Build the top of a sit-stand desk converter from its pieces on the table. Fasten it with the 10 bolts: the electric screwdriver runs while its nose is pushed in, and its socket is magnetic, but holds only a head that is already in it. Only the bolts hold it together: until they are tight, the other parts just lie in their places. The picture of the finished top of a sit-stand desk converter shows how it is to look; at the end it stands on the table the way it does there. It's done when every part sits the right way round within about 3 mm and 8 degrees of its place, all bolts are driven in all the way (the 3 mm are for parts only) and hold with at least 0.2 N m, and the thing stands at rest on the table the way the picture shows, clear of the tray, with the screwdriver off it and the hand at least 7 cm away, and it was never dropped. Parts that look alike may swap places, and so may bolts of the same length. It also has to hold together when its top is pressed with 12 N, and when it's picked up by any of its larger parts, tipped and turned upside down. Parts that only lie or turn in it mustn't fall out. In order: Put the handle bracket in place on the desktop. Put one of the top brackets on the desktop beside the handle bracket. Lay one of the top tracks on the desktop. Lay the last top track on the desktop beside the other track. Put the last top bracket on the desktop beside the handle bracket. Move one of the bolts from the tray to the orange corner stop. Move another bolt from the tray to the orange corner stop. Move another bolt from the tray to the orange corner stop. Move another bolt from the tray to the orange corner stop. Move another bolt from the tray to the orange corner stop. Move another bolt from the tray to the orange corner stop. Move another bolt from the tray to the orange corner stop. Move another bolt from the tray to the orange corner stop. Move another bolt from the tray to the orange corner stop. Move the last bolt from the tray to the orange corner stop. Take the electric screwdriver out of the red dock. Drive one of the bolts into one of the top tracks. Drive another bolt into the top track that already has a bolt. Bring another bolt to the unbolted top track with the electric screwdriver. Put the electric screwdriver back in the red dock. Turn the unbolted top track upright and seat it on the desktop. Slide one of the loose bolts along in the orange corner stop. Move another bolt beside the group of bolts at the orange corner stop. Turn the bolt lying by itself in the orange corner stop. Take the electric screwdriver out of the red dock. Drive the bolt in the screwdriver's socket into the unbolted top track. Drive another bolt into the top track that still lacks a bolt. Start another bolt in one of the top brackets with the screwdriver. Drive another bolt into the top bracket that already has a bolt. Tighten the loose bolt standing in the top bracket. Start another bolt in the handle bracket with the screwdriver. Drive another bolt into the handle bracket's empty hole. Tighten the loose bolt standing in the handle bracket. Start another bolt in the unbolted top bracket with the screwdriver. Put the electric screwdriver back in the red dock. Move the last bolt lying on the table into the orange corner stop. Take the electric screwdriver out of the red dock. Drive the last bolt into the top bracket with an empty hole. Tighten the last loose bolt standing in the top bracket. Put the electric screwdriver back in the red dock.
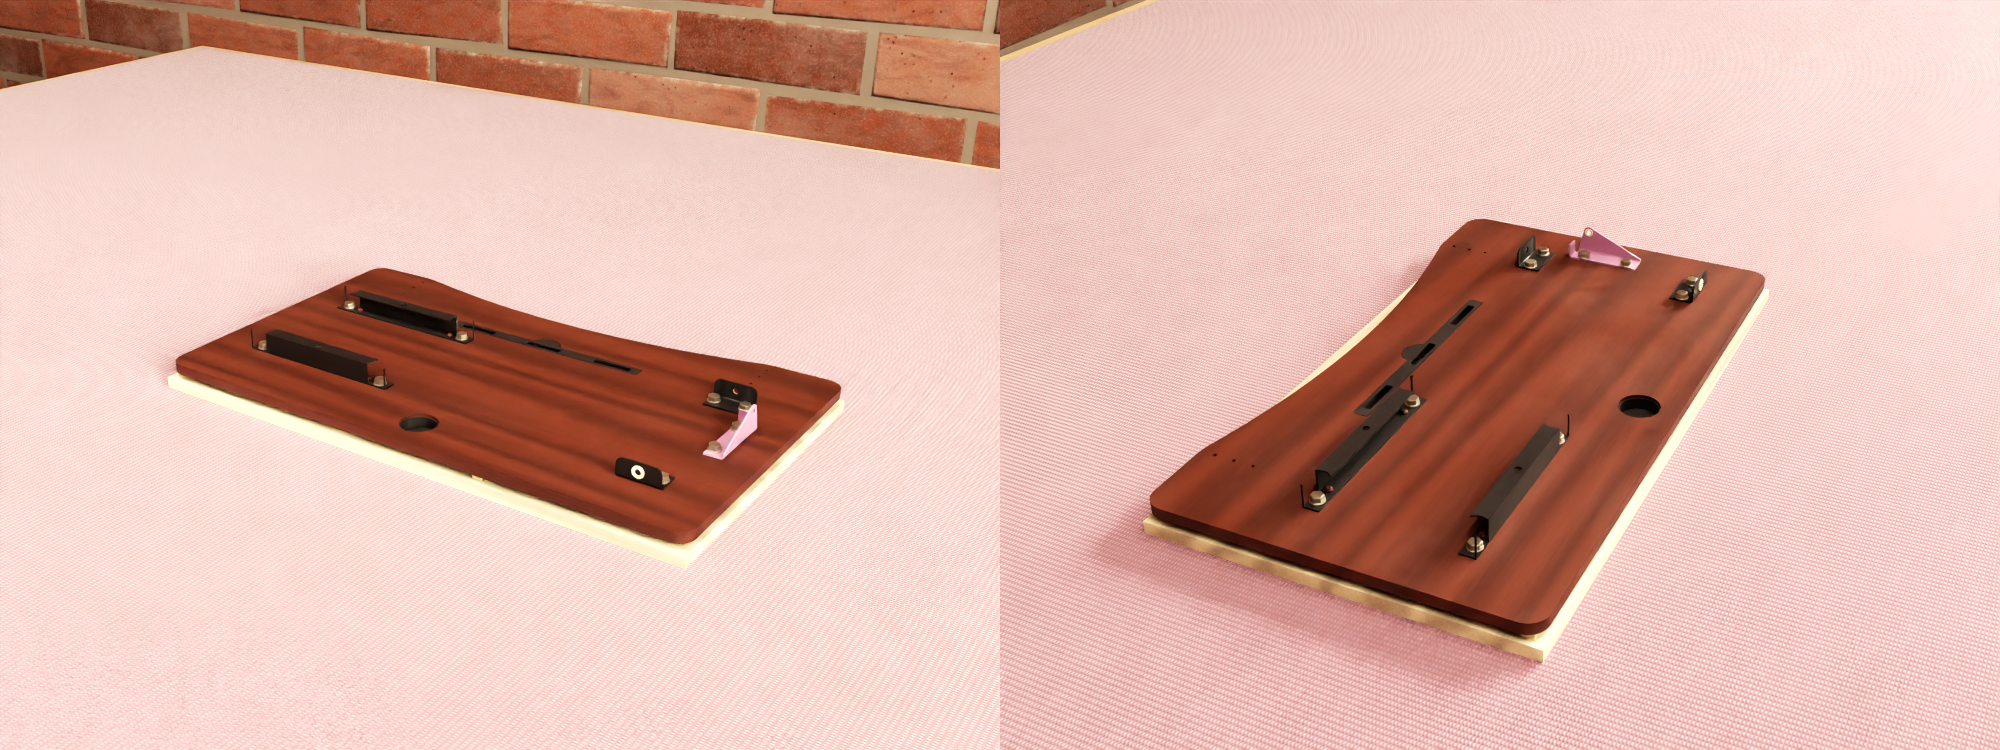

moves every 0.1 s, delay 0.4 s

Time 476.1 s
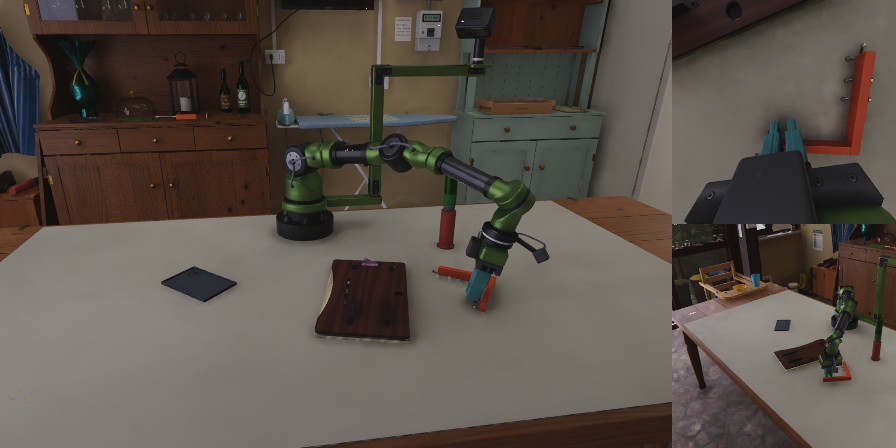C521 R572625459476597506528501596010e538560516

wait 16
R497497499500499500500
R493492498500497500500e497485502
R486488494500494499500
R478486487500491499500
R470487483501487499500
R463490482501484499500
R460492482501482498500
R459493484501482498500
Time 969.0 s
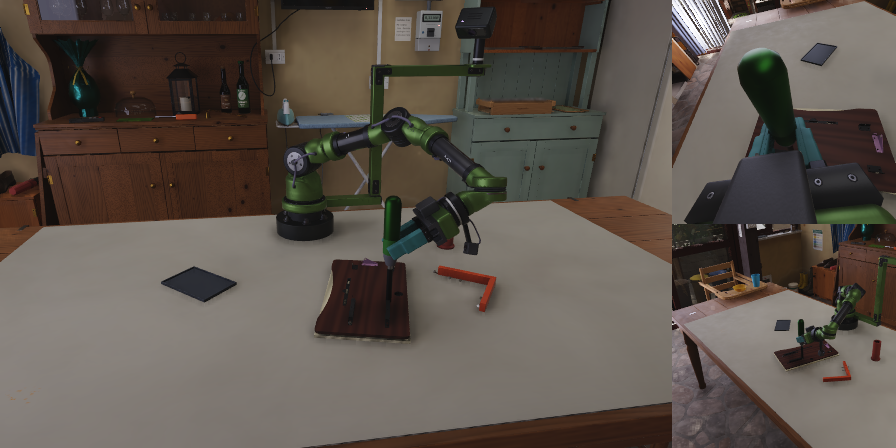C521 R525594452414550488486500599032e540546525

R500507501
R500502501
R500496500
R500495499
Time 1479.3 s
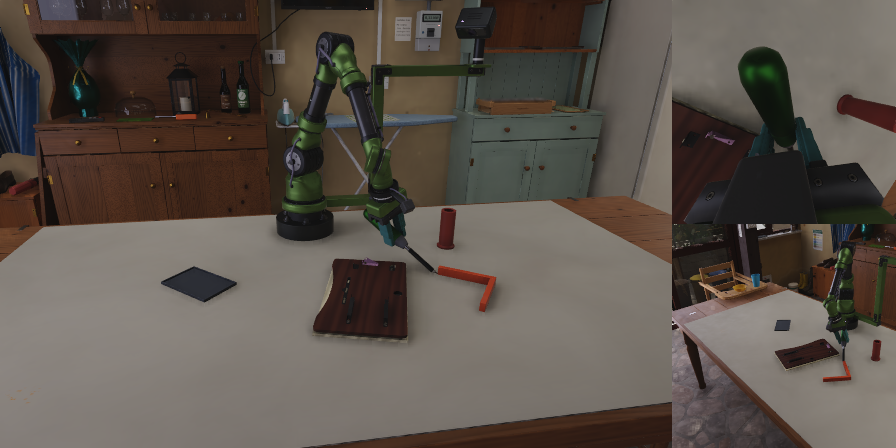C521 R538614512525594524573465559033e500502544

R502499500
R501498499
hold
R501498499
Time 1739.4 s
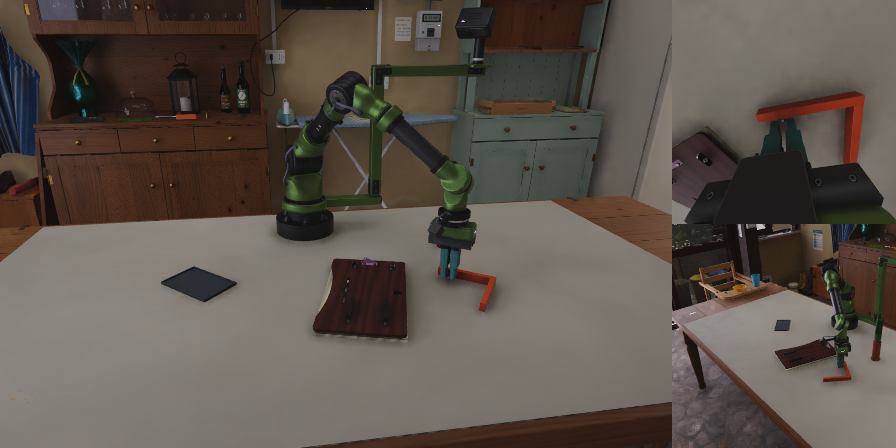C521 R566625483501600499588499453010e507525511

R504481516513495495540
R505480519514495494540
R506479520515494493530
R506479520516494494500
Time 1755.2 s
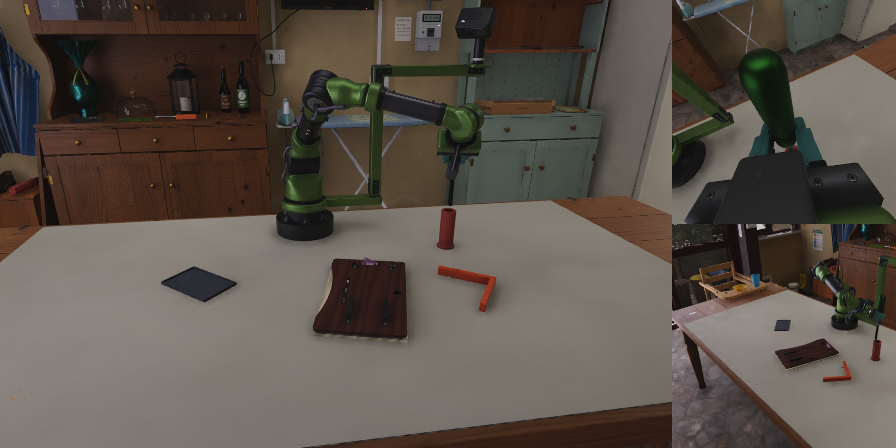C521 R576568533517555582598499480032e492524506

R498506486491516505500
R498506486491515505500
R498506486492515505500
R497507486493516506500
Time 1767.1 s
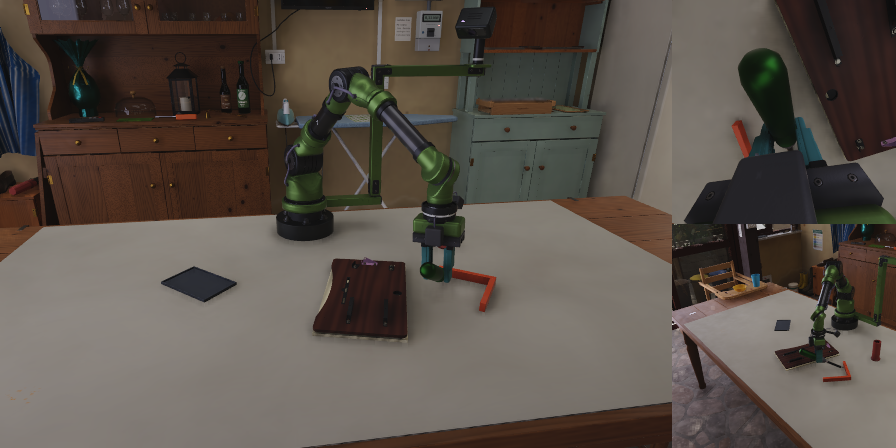C521 R553614459504600497411505545032e509521516

R500501501502503505500
R501501501501501502500
hold
hold
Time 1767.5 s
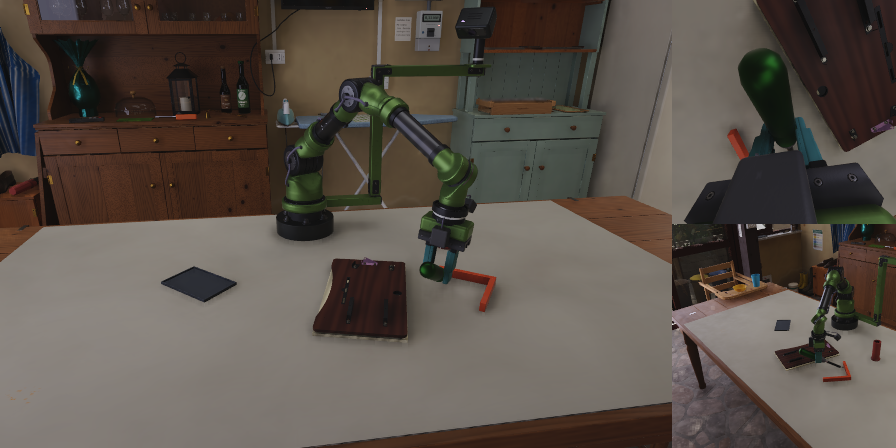C521 R552614459490599504416489552032e515527514

hold
hold
hold
R500500500
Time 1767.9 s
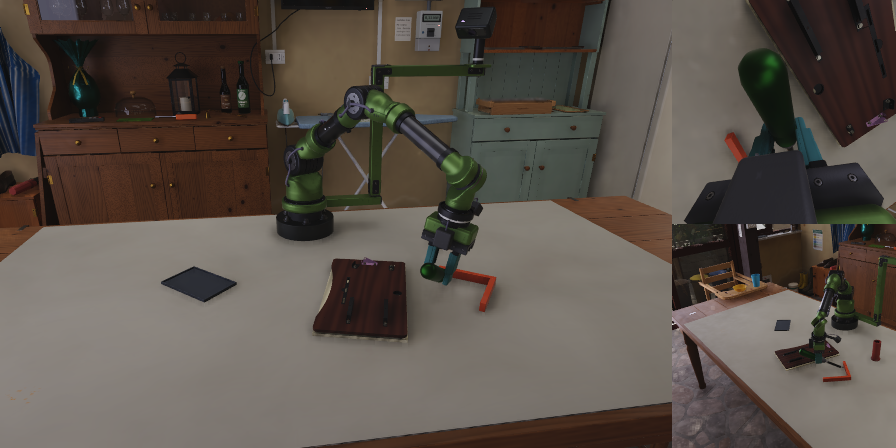C521 R553614459486599508417484554032e517530513

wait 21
R500500500499500499500
R500498500498498498500
R500497499496496495500
R501498499495495492500
R501498499494494489500
R501498498493492488500
R501498499493492487500
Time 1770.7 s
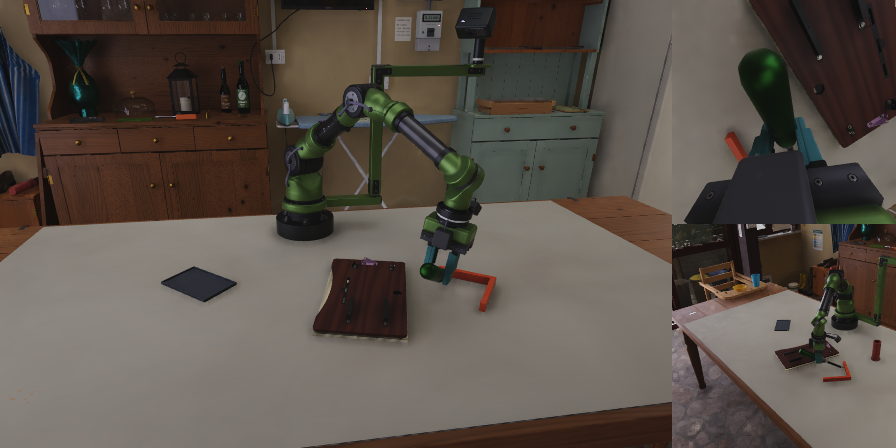C521 R552614459487599507417486553032e516529513

R501498499493492487500
R500498499493492487500
R500499499493492487500
R501499499494492488500
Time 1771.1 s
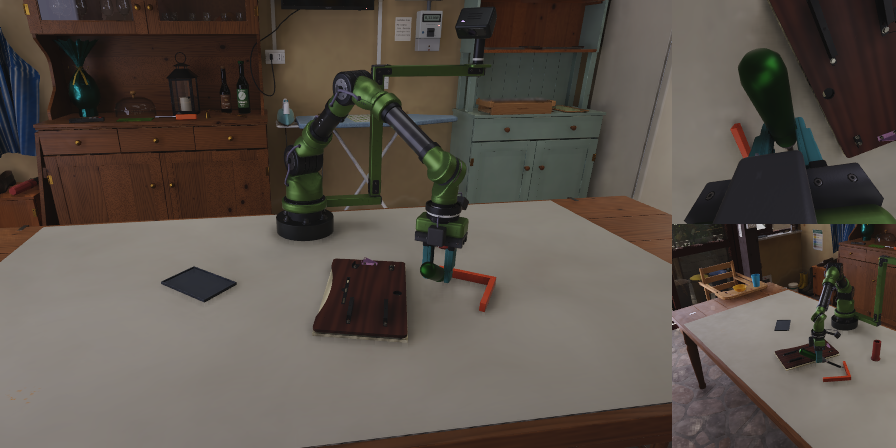C521 R553614459502600497411503545032e509522516

R501498499495493490500
R501499500496495492500
R500501501
R500501501499499499500
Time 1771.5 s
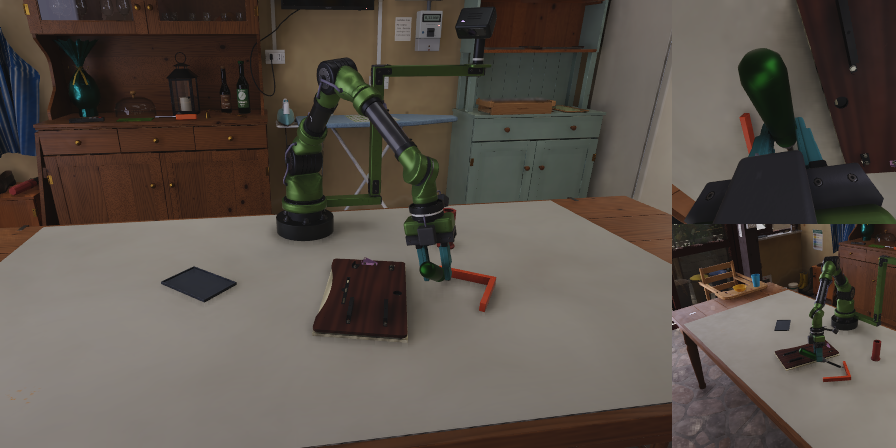C521 R553614459523597488409526532032e500516517

hold
hold
R500500500
hold
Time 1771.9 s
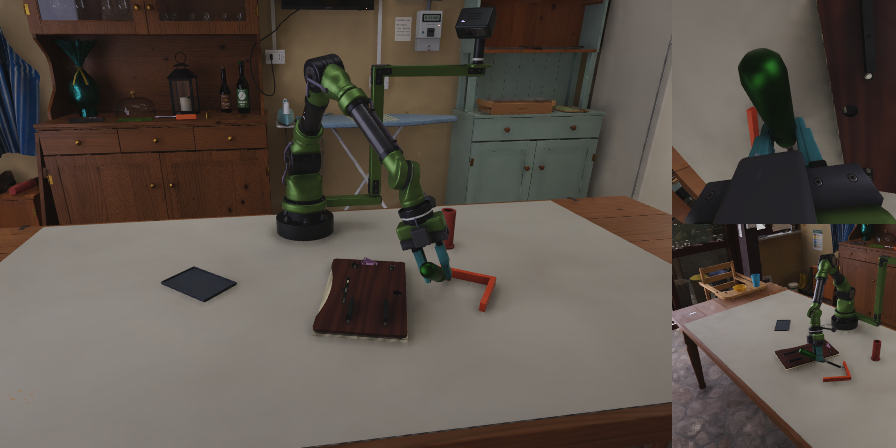C521 R554614459535592485410538524032e494515516

Re508498505
hold
hold
hold
hold
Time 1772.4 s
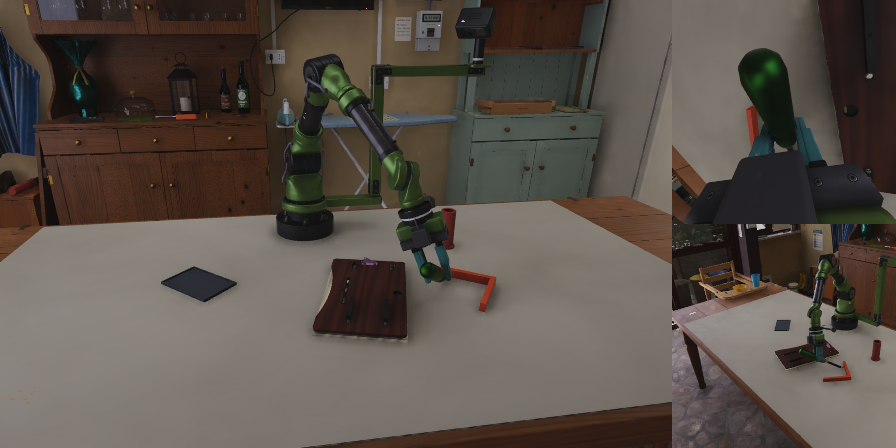C521 R554614459535592485411538524032e494515516

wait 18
R500498500498500499500
R499497500498499498500
R499497499498498497500
R499498499498498496500
R500500500
R500501501
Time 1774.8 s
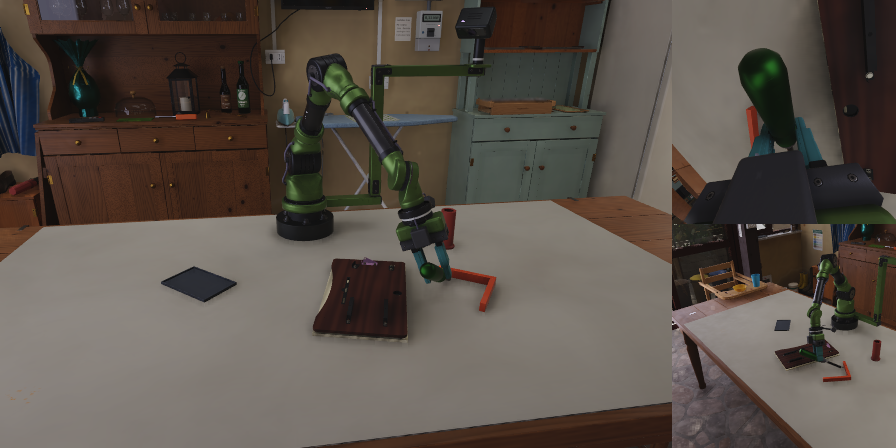C521 R554614459536592484411539523032e495514517

hold
R500500501
R500500500499500500500
hold
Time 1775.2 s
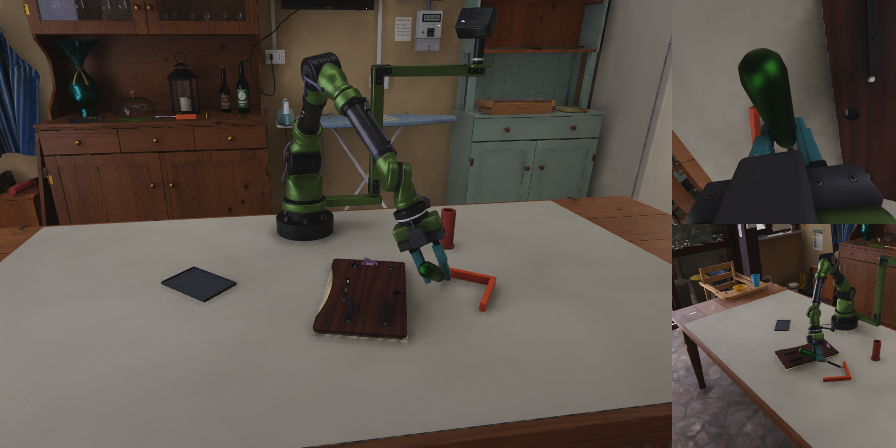C521 R553614459540590483412543520032e492514517

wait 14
R500500500
hold
hold
hold
hold
hold
hold
hold
hold
hold
hold
hold
hold
hold
R500500501
R501500503
R502499503
R501499502
R501499502
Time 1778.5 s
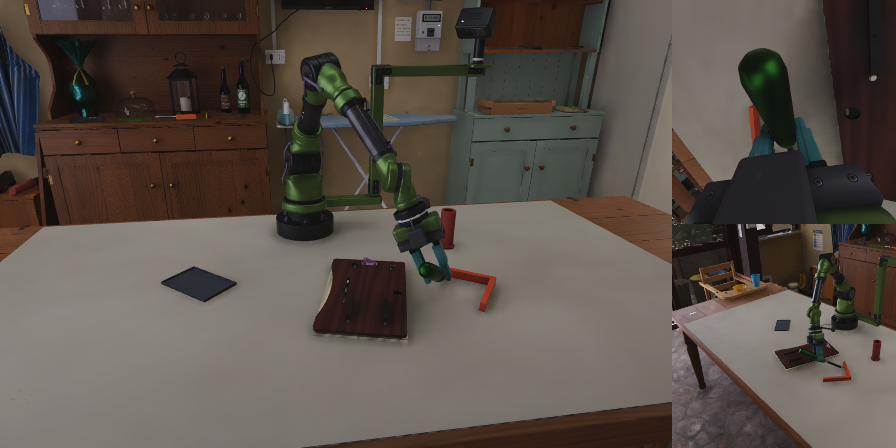C521 R554614459541590483412543520032e492514517

R501499502
R501499501
R501499501
R501498501
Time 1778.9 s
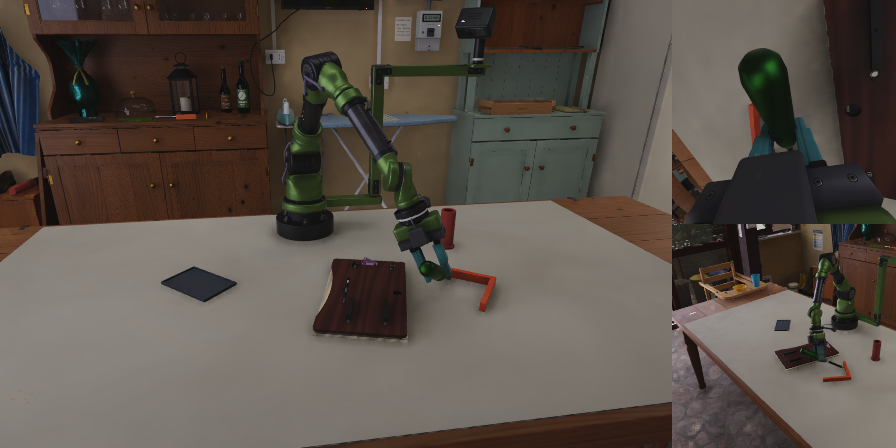C521 R554614460540590483412543520032e492514517

hold
R501498501
hold
R501498501
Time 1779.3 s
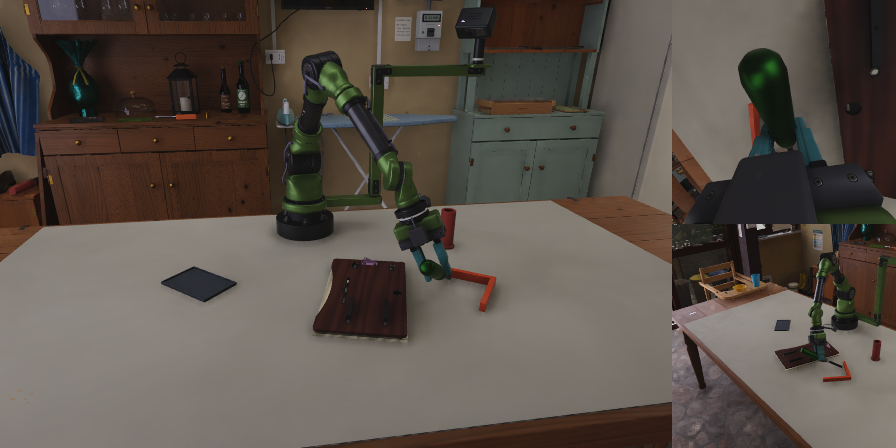C521 R554614461540590482412543520032e493513518

hold
hold
R500500500
R499500498
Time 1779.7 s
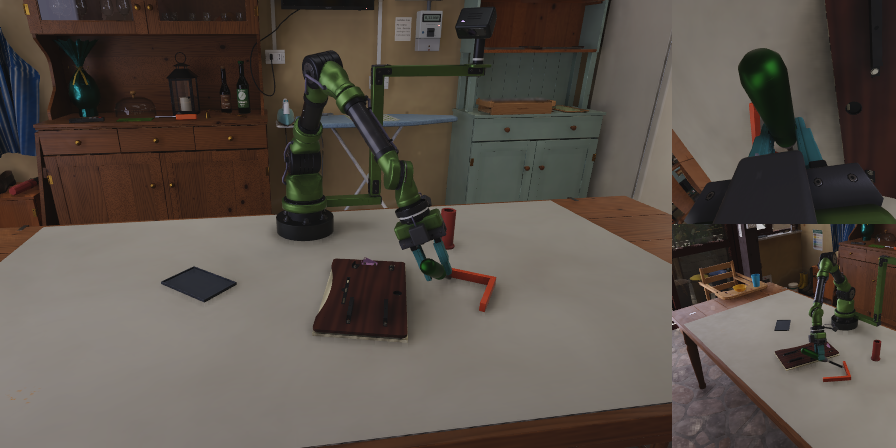C521 R554613461540590482412543520032e493513518

R498500496
R497499495
hold
R499499499
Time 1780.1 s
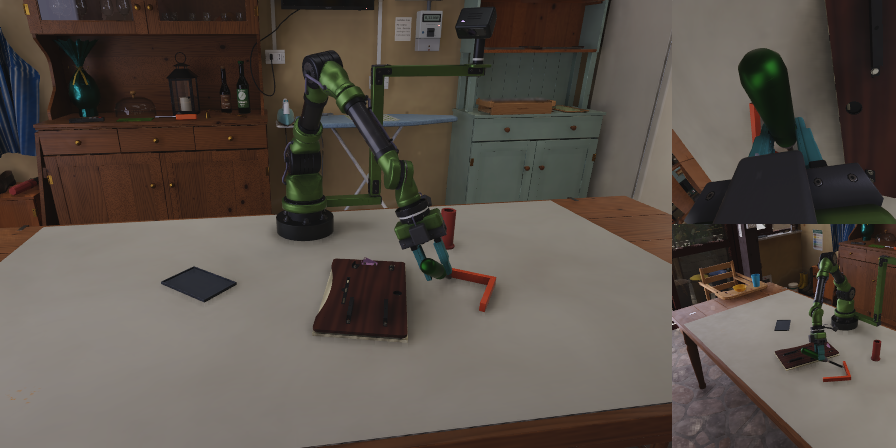C521 R554613461540590482412543520032e493513518

hold
hold
hold
Re506499503
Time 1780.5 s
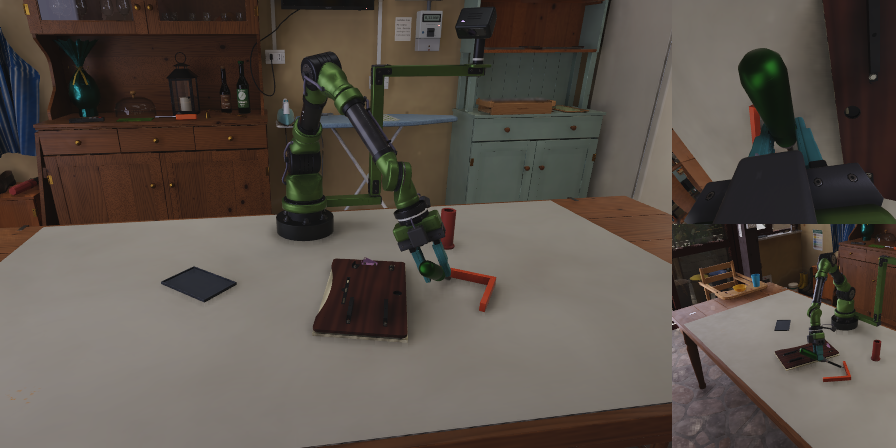C521 R554613459540590482412543520032e492514517

hold
hold
hold
hold
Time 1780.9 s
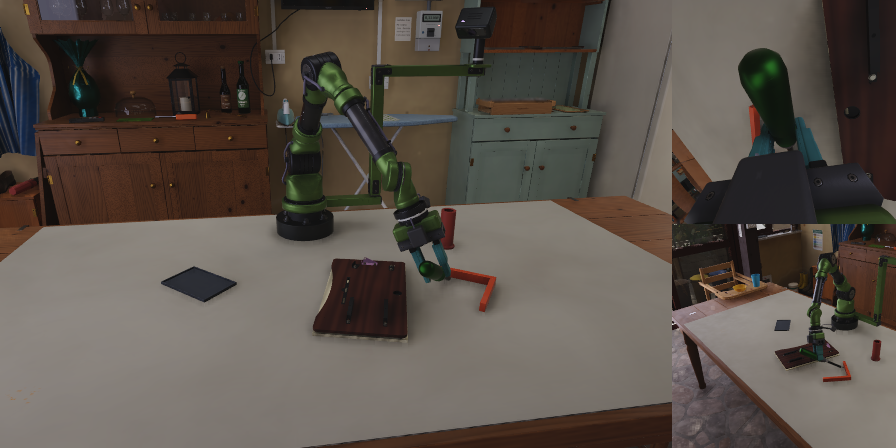C521 R553614459540590482412543520032e492514517

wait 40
R499499499501501502500
R499499499503503505500
R500499500504505508500
R500499500504505509500
R500500500503504506500
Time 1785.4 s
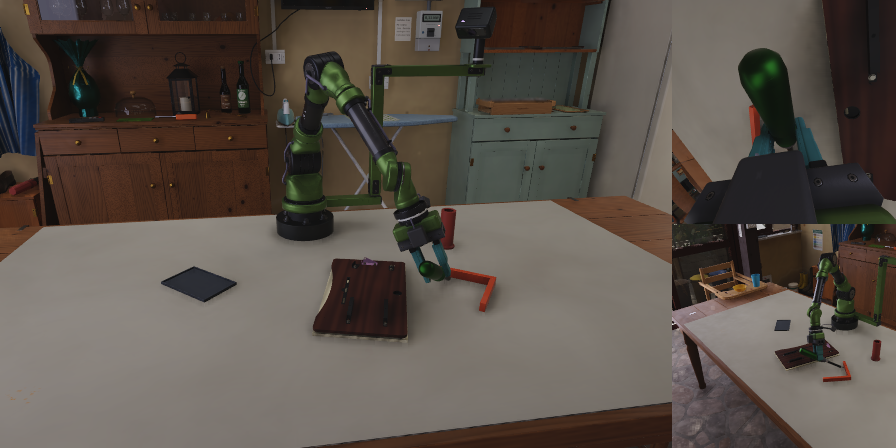C521 R553613459540590483412543520032e494513518

R500501500501502503500
R500501501
hold
hold
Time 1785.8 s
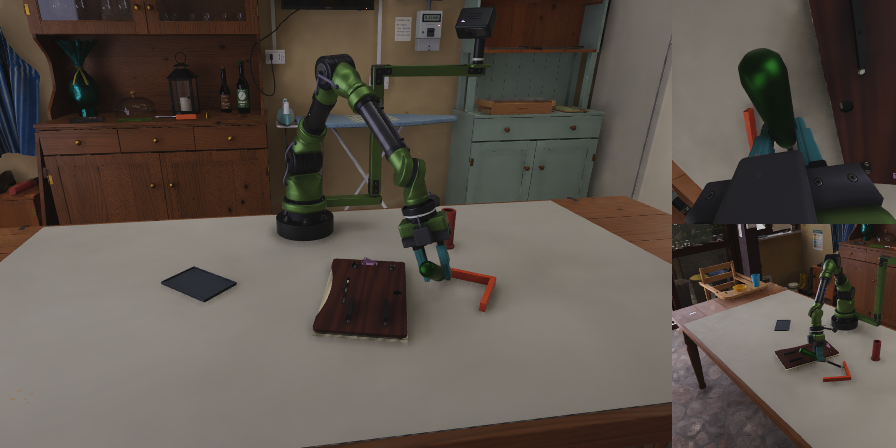C521 R553614459528595486409531529032e500514519

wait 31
R500498499499499499500
R500497499498498497500
R500497498497497496500
R501499498497496496500
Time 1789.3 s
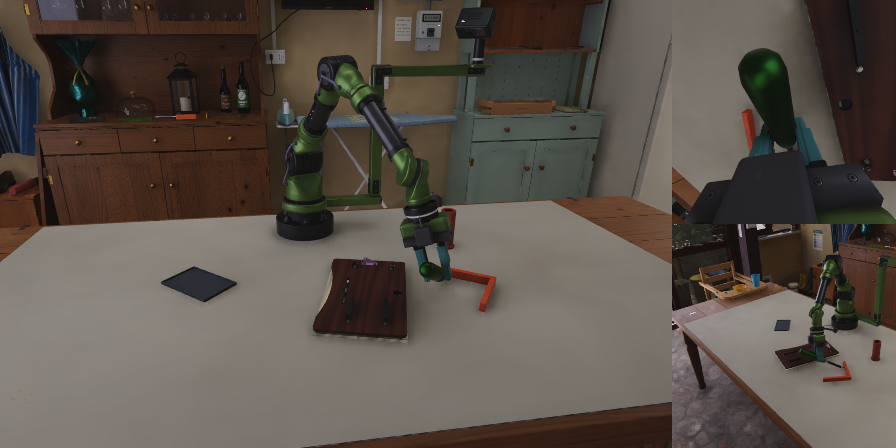C521 R553614459527595487409530530032e501515519

R501500500
R500501501500499499500
R500501500500500499500
hold
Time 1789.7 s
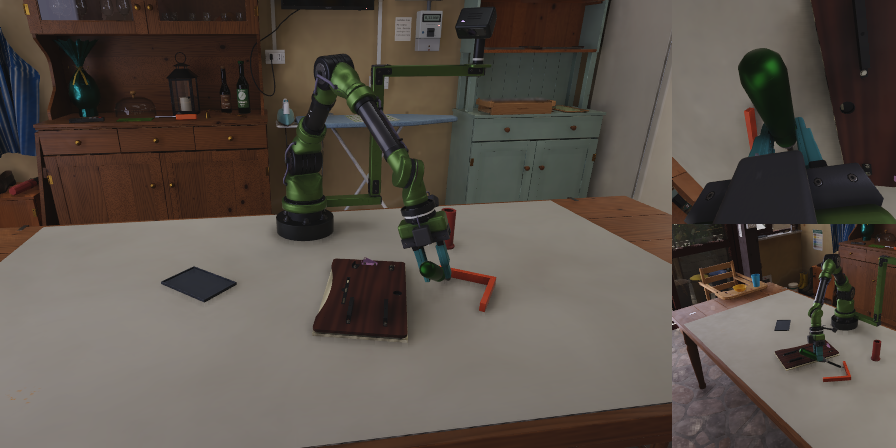C521 R554614459532594485410535525032e499514519

hold
hold
hold
hold
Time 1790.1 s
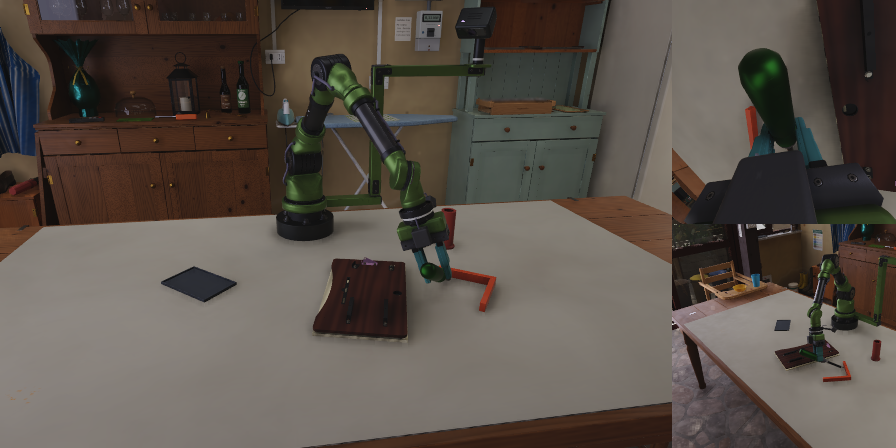C521 R554614459534593486410537524032e498514518

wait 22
R501500501
R501500502
R501500502
R501499502
R502499502
R501499502
R500499501
R500498501
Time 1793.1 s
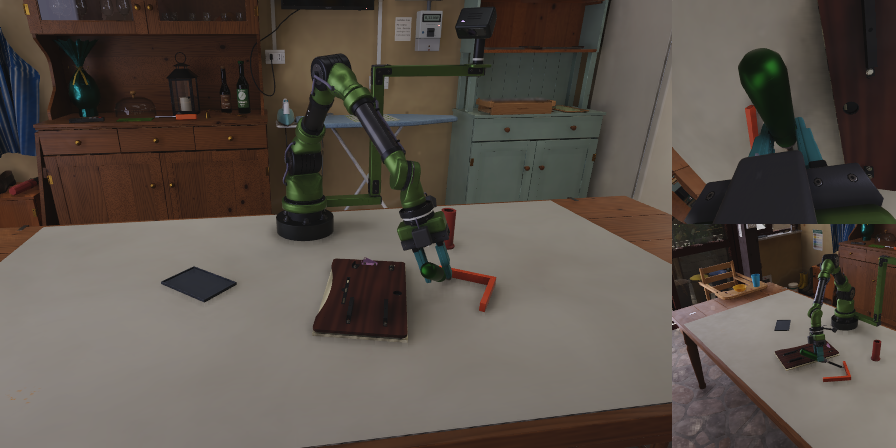C521 R554614460534593486410537524032e498514518

R501498501
hold
R500498501
hold
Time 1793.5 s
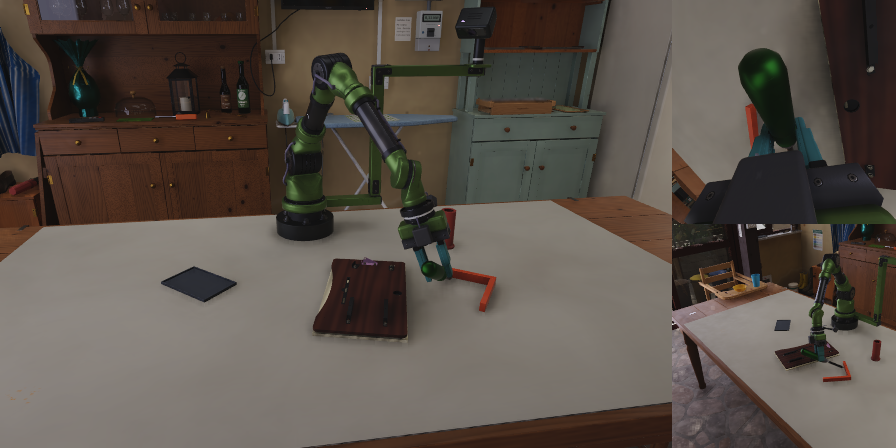C521 R555614460534593485410537524032e498514519

R501498501
hold
hold
R499500499
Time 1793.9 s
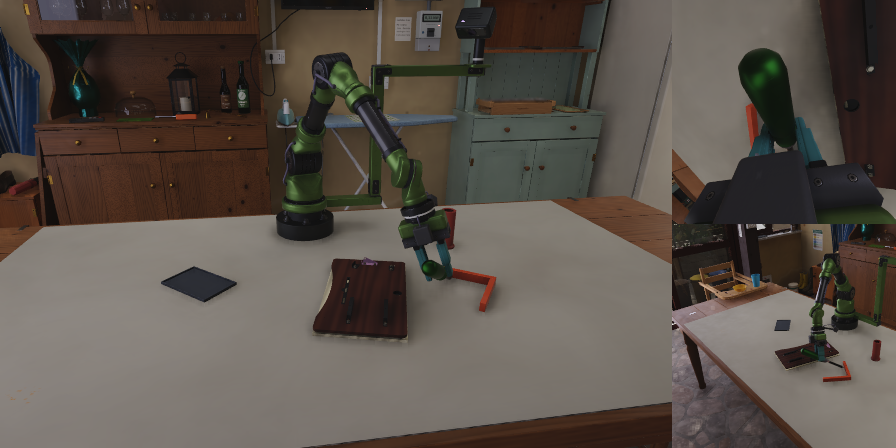C521 R555613460534593484410537524032e498514520

R498501497
R497500495
R497499495
R498499496
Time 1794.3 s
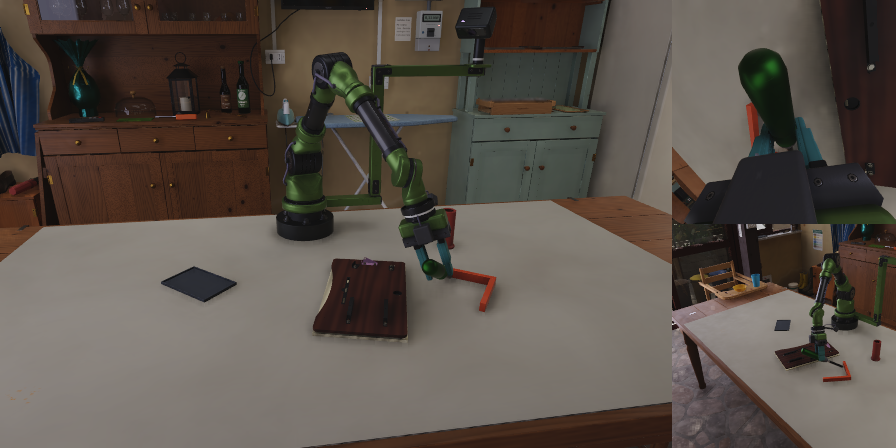C521 R555613461534593485410537524032e498514520

hold
hold
hold
hold
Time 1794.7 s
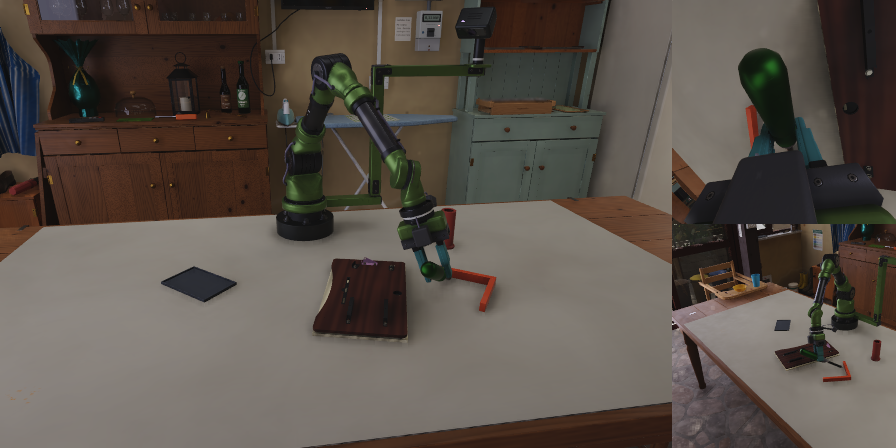C521 R554614459534593485410537524032e498514519

Re506499504
hold
hold
hold
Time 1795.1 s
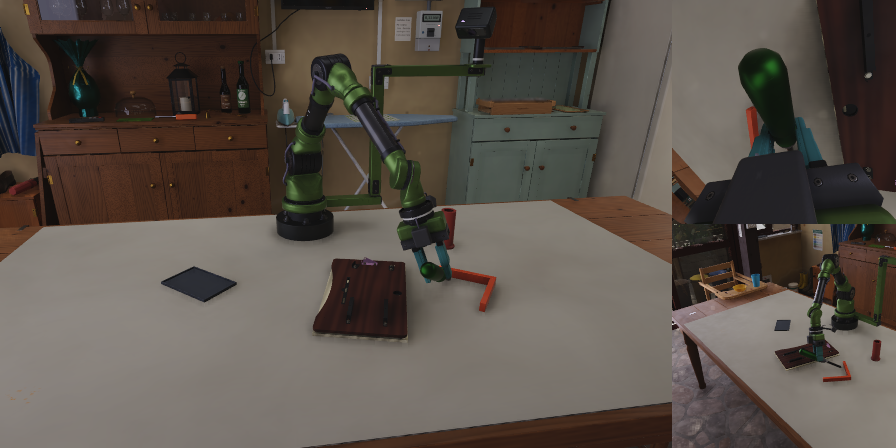C521 R554614459534593485410537524032e498514518

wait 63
R500497499
R499493498
R497488499
R494484502500502501500
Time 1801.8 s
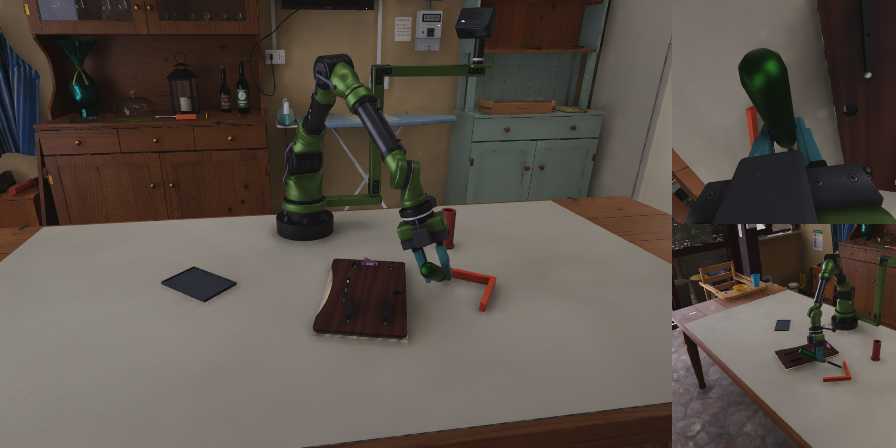C521 R554614459534593485410537524032e499514519

R490482508501504503500
R484481517502508504500
R478483524503511506500
R474485527502513508500
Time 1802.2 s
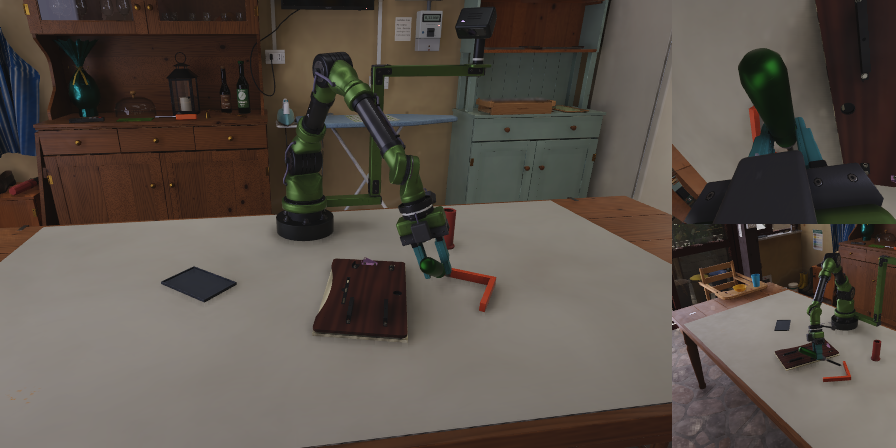C521 R553610458534593485410537524032e499513520

R472486528501515509500
R473487525498515509500
R476487522496514510500
R478487520495512511500
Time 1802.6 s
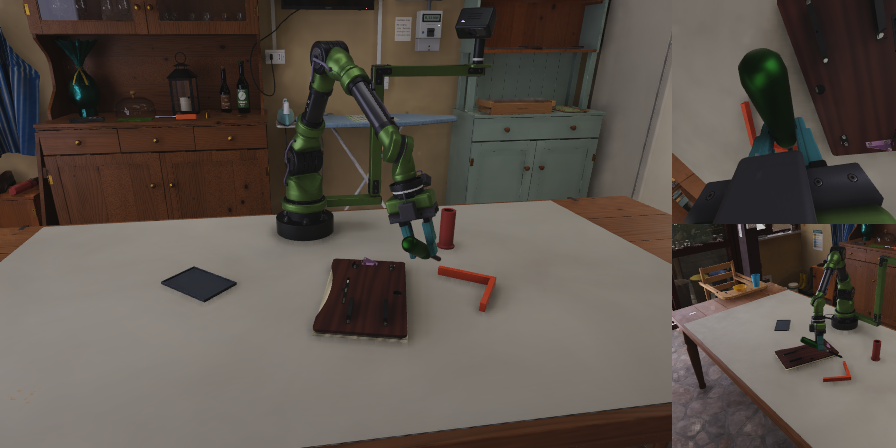C521 R545603467525596484412529537032e497507530

R479487518494511512500
R480487517493511512500
R482488515492510512500
R484489513491509513500
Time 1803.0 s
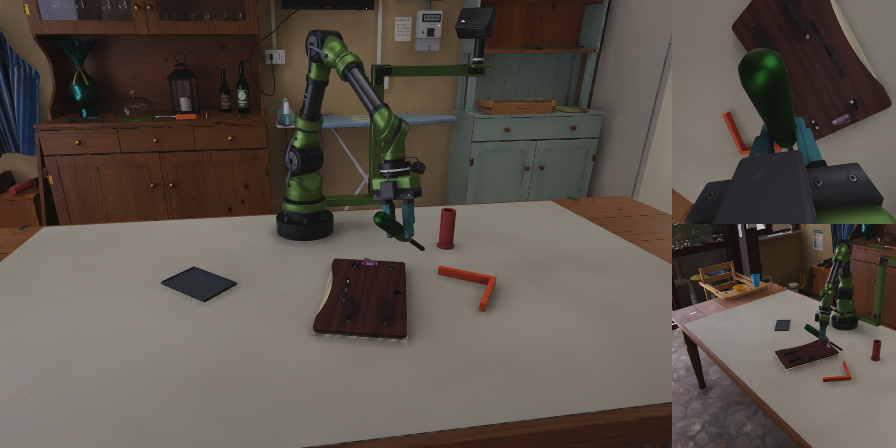C521 R534597478507597477419519555032e494501544

R484490511491508513500
R485490510491507513500
R486491509491507514500
R488491508491506514500
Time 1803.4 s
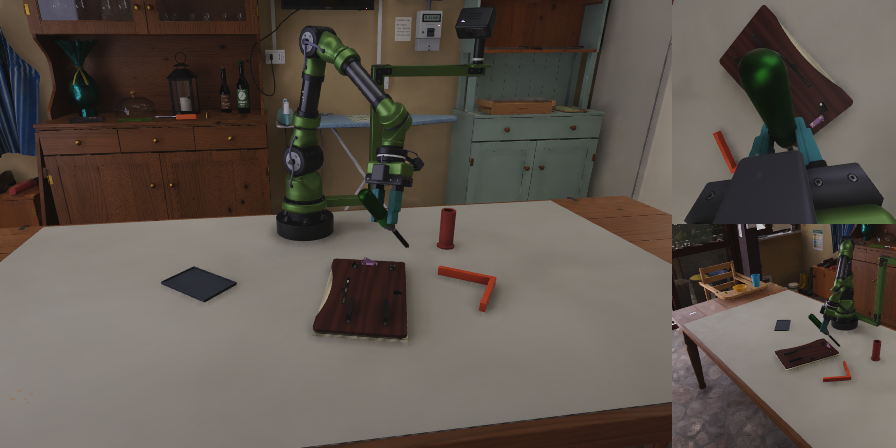C521 R526592485486593467425512566032e490498553

R489493508491506514500
R489495508491506514500
R489497508491505514500e513504492
R490498508491504514500
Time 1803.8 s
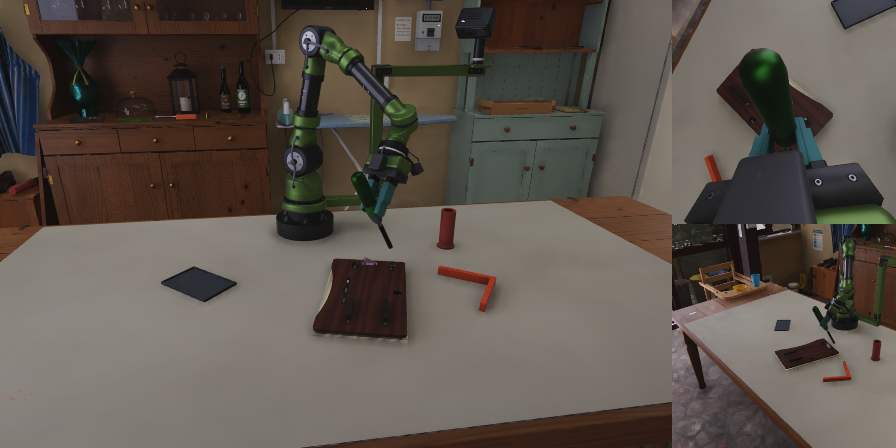C521 R519588489463583458431506572032e490498555

R491499507492504513500
R493501506493503511500
R494504504495502509500
R496505503497502507500e511505490
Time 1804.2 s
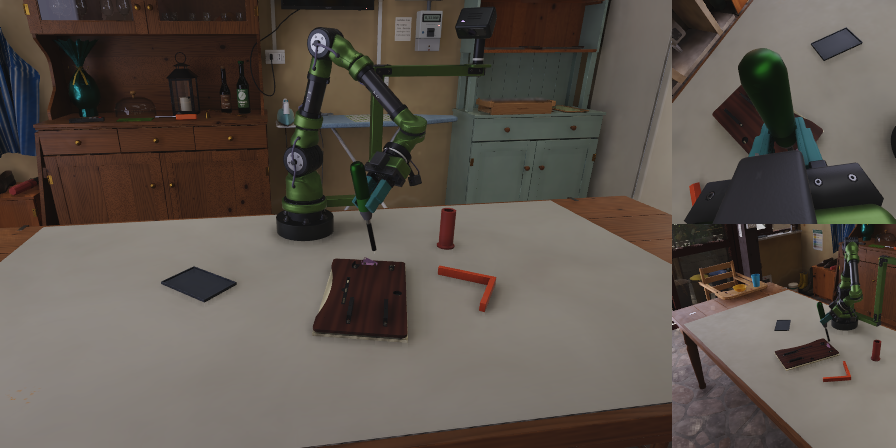C521 R515586493444567451436503577032e495499554

R497504502498501504500
hold
R500501500500500501500
R500500500
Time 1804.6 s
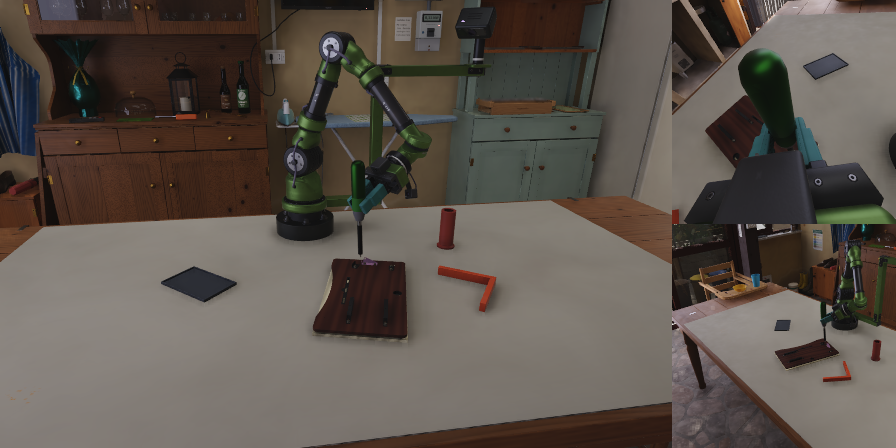C521 R512587495432552448439500579032e502501551

hold
hold
hold
hold
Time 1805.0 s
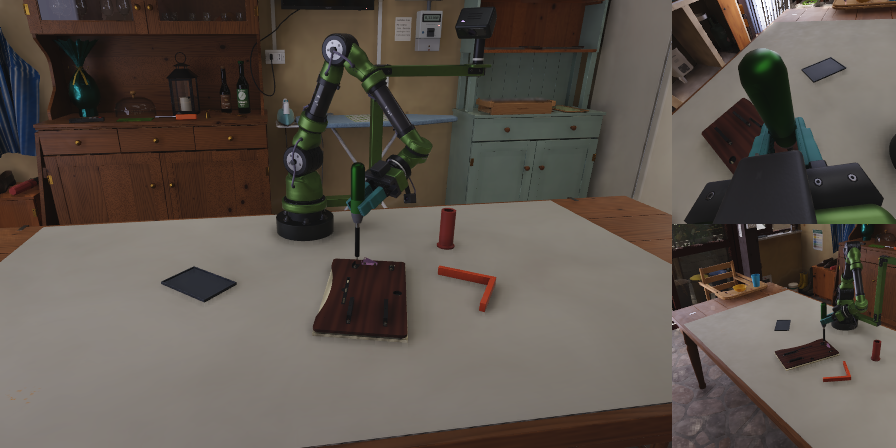C521 R511588495430549448440499580032e504503549

hold
hold
hold
hold
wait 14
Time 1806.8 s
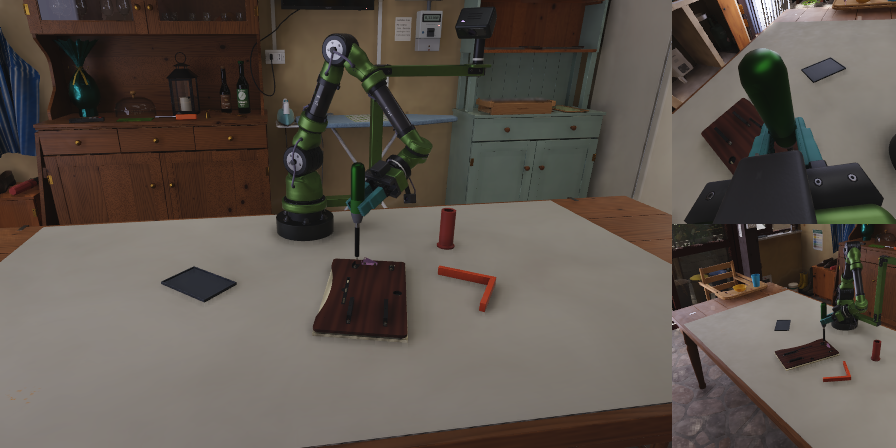C521 R511588495430550448440499580032e504503549

hold
hold
hold
hold
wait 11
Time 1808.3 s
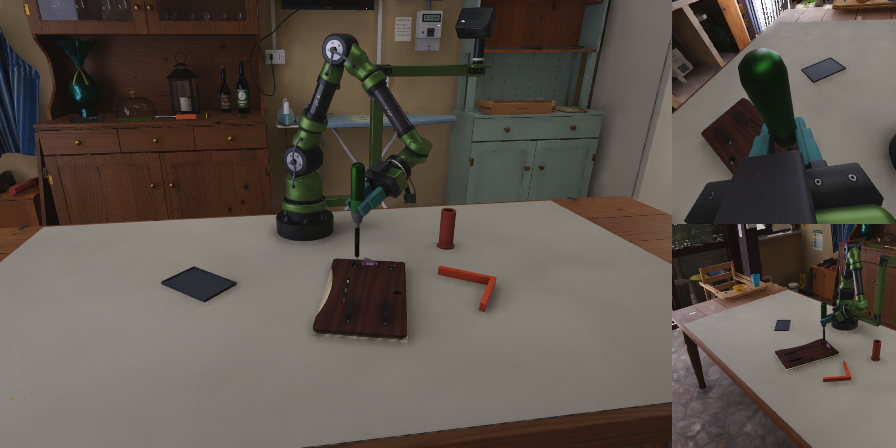C521 R511588495430550448440499580032e504503549

hold
hold
hold
hold
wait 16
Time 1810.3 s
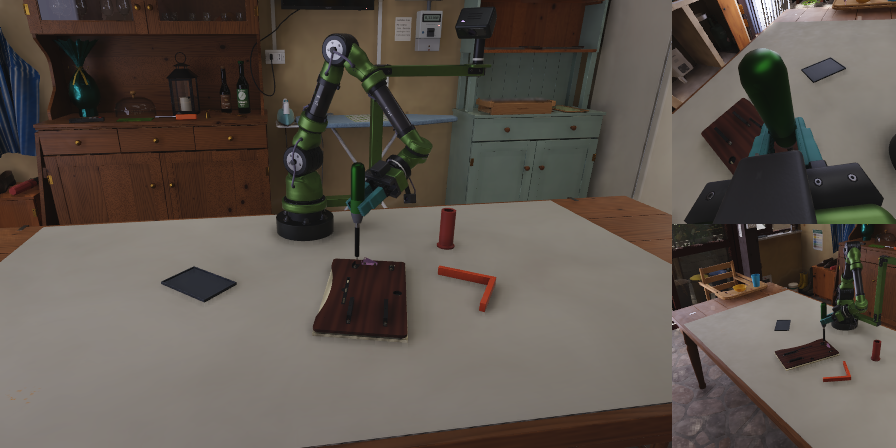C521 R511588495430550448440499580032e504503549

hold
hold
hold
hold
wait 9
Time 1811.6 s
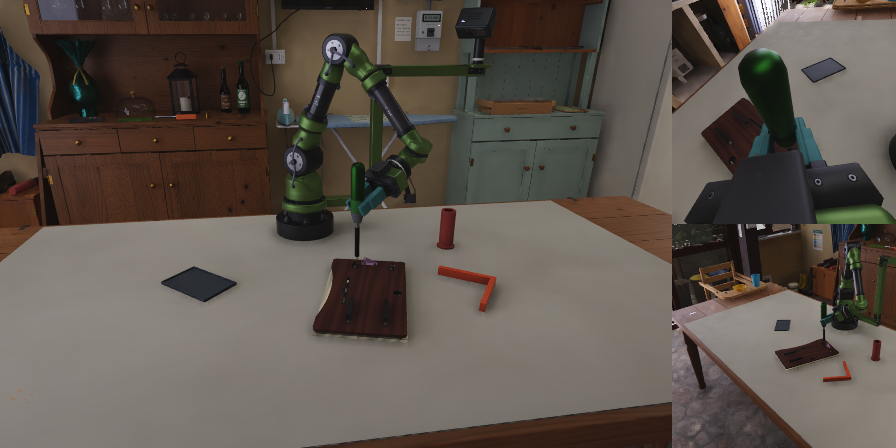C521 R511588495430550448440499580032e504503549

hold
hold
hold
hold
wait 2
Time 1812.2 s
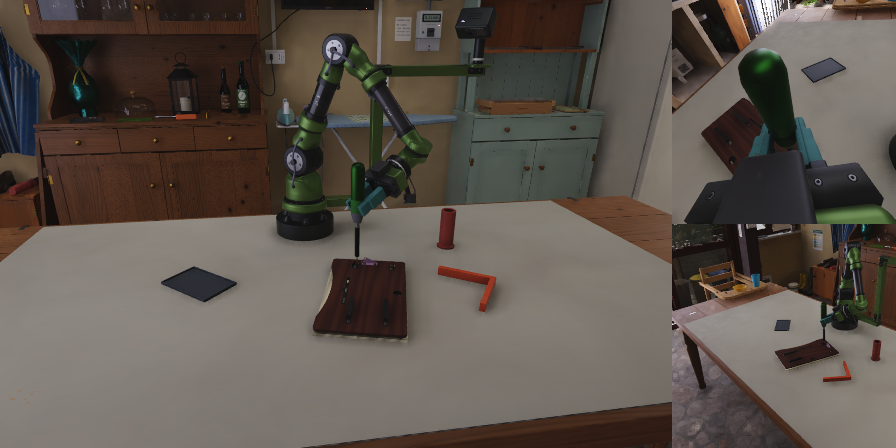C521 R511588495430550448440499580032e504503549

hold
hold
hold
hold
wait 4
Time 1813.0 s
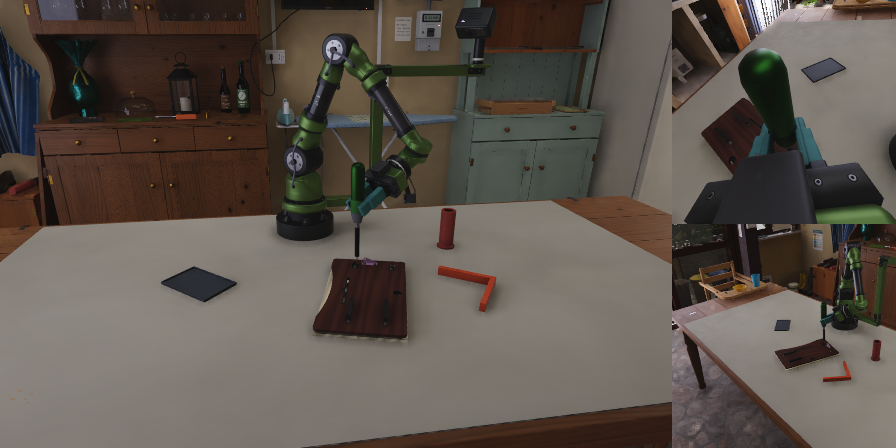C521 R511588495430550448440499580032e504503549

hold
hold
hold
hold
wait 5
